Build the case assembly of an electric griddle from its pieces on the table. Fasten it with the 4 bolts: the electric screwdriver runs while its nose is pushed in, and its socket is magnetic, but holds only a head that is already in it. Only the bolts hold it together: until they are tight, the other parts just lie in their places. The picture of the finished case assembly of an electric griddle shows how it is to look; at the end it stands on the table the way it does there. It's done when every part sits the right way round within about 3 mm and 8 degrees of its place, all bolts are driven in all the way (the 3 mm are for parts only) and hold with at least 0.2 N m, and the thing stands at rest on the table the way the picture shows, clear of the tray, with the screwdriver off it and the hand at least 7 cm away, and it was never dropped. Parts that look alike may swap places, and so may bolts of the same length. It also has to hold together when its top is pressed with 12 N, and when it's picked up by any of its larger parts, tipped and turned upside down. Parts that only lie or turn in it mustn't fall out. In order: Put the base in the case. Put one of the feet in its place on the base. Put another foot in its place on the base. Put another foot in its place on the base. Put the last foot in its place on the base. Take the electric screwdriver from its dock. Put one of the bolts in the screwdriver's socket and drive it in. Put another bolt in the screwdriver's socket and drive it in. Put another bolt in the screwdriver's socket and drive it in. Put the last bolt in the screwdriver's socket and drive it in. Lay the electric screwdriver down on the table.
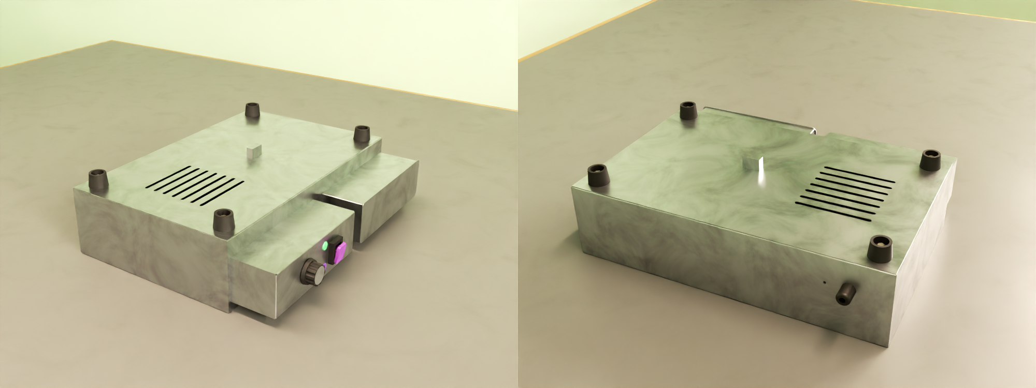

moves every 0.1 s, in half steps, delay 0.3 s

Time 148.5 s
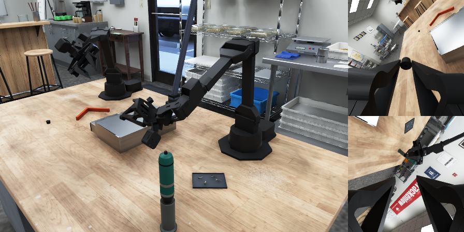C524 R421565499547532418571430513037 L455589453409519538539570559019

L418412593544516533500
L424414593544518533500
L436418592544516531500
L447424585540516529500
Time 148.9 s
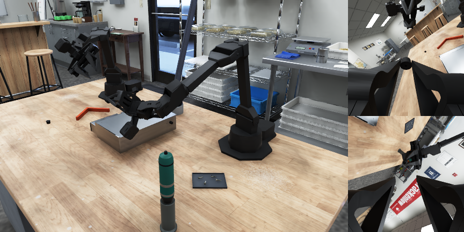C524 R421565499547532418571430513037 L440578467412495547534562571019

L462436568533512522500
L475446549525508518500
L486458525515504513500
hold
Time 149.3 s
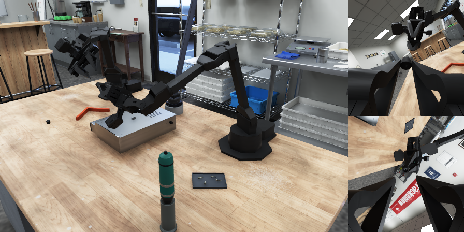C524 R421565499547532418571430513037 L430570481418473551534549581019

hold
hold
hold
hold
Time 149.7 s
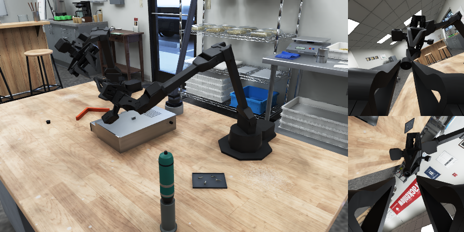C524 R421565499547532418571430513037 L428567486421466550534543584019

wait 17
R506470498492500499495
R513472489
R521476477
R530482464
R535484460
R530484466
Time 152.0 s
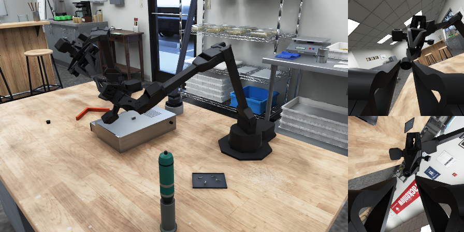C524 R421565498547532418571431513032 L427567486421465550534543584019

R522480475
R513474485
hold
hold
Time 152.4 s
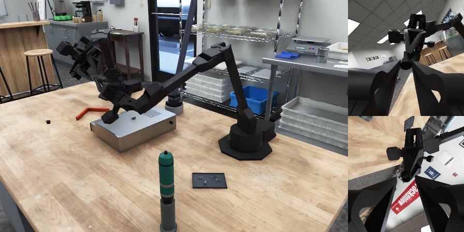C524 R425567493547532418571430513032 L427567486421465550534543584019

hold
hold
hold
hold
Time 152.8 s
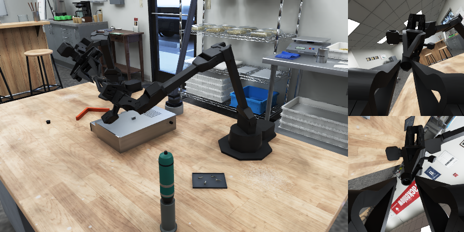C524 R426568491547532418571431514032 L427567486421465550534543584019

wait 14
R506470502
R504466504
R504460506
R501454510
R501448512
R499442514
R497438514
hold
hold
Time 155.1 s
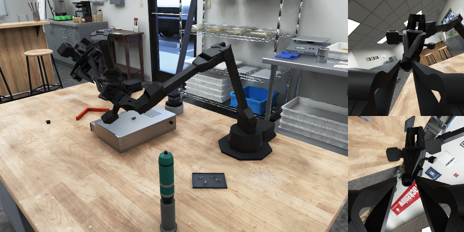C524 R426568491547533418571430513032 L427567486421465550534543584019

hold
hold
hold
hold
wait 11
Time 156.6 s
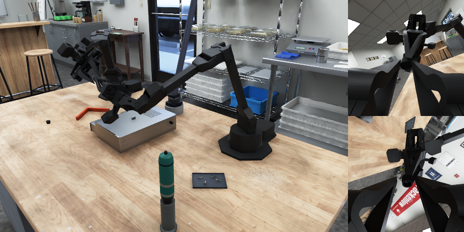C524 R426568491547534419571430512032 L427567486421465550534543584019

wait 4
R495434512
R497434514
hold
hold
R497436514
hold
hold
hold
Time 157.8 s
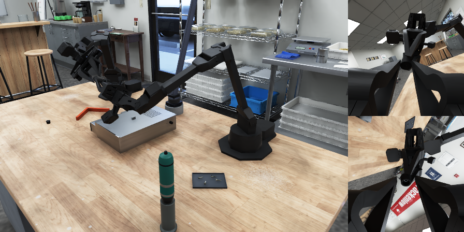C524 R426568491547533419571430513032 L427567486421465550534543584019

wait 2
R497442512490500499494
hold
R497442512490500499494
hold
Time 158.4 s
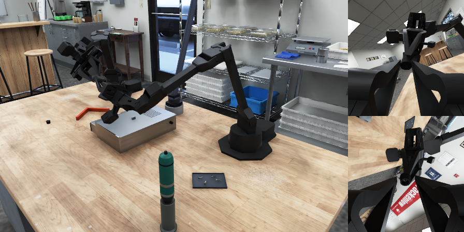C524 R426567492547533419571430513032 L427567486421465550534543584019

R495440510488502499494
hold
R497438510488502499494
hold
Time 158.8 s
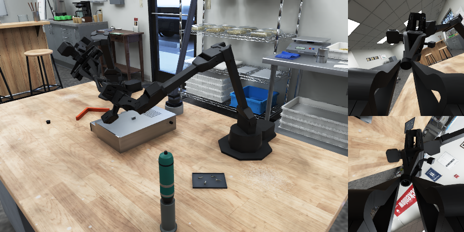C524 R427568492548534419571430513020 L427567486421465550534543584019

R497440510488502499494
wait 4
L502476502500502506515
L502476502500502506513
hold
L502476500500500506500
hold
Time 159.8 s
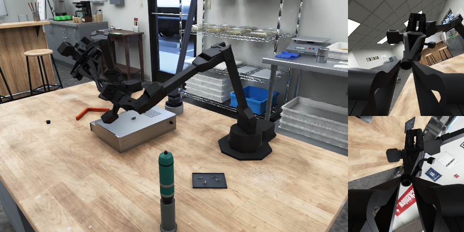C524 R426568492548534419571431513018 L427567486421465550534543584022

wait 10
L502476500500500506505
R497446514 L510472497
R493450518490500499500 L521470491497500508500
R491454521492500501500 L535474484495500510500
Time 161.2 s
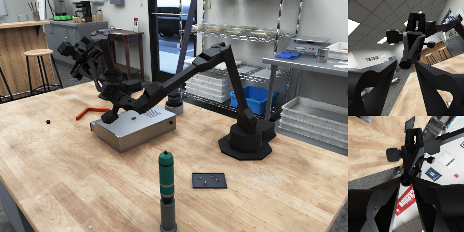C524 R426567492547534419571431513018 L427567486421465550534543584033

R488456525494500504500 L552478473495498510503
R494468530497496508500 L566482464490496507500
R506484534501492512500 L581488461484496503500
R516522535511488521500 L593496460472494496500
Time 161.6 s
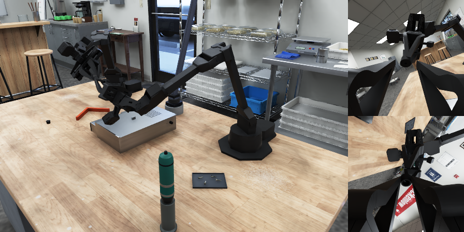C524 R426568492548534419571431513018 L429568485421465551534543583040

R522560533518482531500 L605506461462492492500
R528580534526480540500 L607518461455490485500
R530592534529478544500 L599528458449490483500
R522606537533478548500 L585542449447490479500
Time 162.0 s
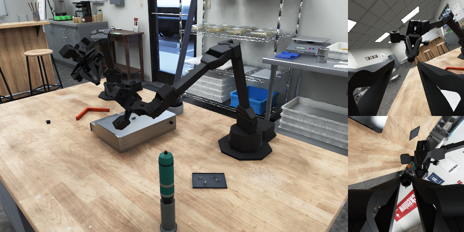C524 R426574496548543423576435511018 L440571479419472552534549580040

R512604539533478550500 L572552436447490477500
R495600542533480554500 L561556424447490477500
R483598545534482556500 L556552411445490478500
R473586544534486556500 L558548404447490479500
